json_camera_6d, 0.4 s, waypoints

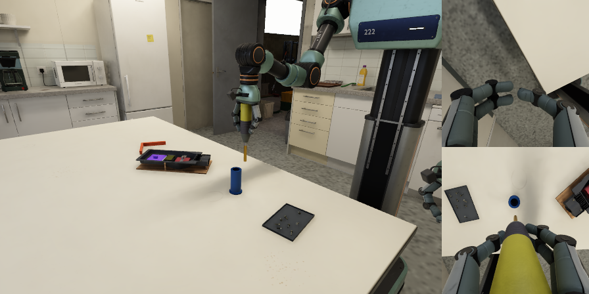R 88 -65 830, -1 93 36, -63 -28 72, 28, tips 0 -22 145, 12 23 146, -12 21 146. L 502 166 557, -1 93 36, -8 -36 93, 5, tips 0 12 130, 12 -11 130, -12 -10 131. Base. Camera 1221, 0 -94 -35
{"right": {"position": [0.088, -0.065, 0.830], "rotation": [-0.775, 0.219, -0.592, -0.631, -0.282, 0.722], "gripper": 0.028, "thumb": [0.000, -0.022, 0.145], "index": [0.012, 0.023, 0.146], "middle": [-0.012, 0.021, 0.146]}, "left": {"position": [0.502, 0.166, 0.557], "rotation": [-0.997, 0.021, -0.075, -0.078, -0.362, 0.929], "gripper": 0.005, "thumb": [0.000, 0.012, 0.130], "index": [0.012, -0.011, 0.130], "middle": [-0.012, -0.010, 0.131]}, "base": [0.000, 0.000, 0.000]}

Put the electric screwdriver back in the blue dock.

{"right": {"position": [0.083, -0.062, 0.824], "rotation": [-0.774, 0.220, -0.594, -0.633, -0.289, 0.718], "gripper": 0.013, "thumb": [0.000, 0.002, 0.135], "index": [0.012, 0.003, 0.139], "middle": [-0.012, 0.003, 0.140]}, "left": {"position": [0.502, 0.165, 0.558], "rotation": [-0.997, 0.021, -0.076, -0.078, -0.361, 0.929], "gripper": 0.006, "thumb": [0.000, 0.012, 0.130], "index": [0.012, -0.012, 0.131], "middle": [-0.012, -0.011, 0.130]}, "base": [0.000, 0.000, 0.000]}
